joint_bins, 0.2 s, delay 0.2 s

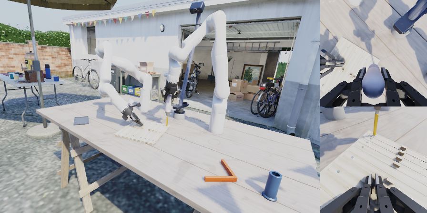R joints -10 60 -34 99 -13 51 135, 379 -78 36, -49 52 -70, 67 74 8, 6. L joints 67 13 36 119 -34 58 -59, 249 50 205, -23 -27 -94, -74 67 -1, 36. Camera 1170 656 466, -78 -57 -27, -60 80 6

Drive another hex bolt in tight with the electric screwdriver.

128 128 128 128 128 128 128 24 129 127 128 129 128 127 127 0
